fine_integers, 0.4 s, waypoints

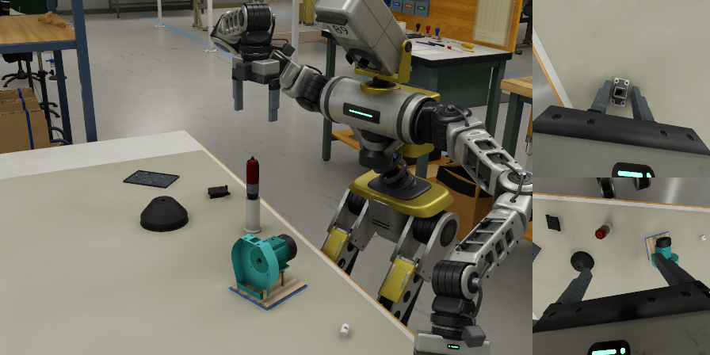R 395 -83 344, 1 0 -100, 0 100 0, 110. L 572 574 25, 39 29 -87, 60 -80 0, 35. Base. Camera 1278 920 724, -62 -68 -38, -74 67 1
39520,-8331,34412,61,31355,7,11000,57188,57417,2503,-27473,-9178,-7173,3504,0,0,0

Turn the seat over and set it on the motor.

39522,-8327,34410,57,31355,5,11000,57172,57453,2503,-27463,-9188,-7177,2126,-16,0,0
